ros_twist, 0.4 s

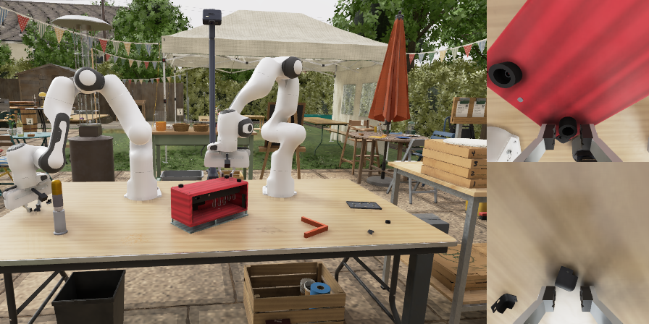R 239 -801 776, -14 9 -99, 80 -57 -17, 28. L 301 48 933, 0 -1 -100, -7 -100 1, 28. Camera 1767 -82 1281, -97 14 -19, 13 99 2

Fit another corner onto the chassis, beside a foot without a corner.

right_twist: {linear: {x: 0.000, y: -0.001, z: -0.002}, angular: {x: 0.01, y: -0.01, z: 0.00}}
right_gripper: {position: 0.022}
left_twist: {linear: {x: 0.000, y: 0.000, z: 0.000}, angular: {x: 0.00, y: 0.00, z: 0.00}}
left_gripper: {position: 0.028}
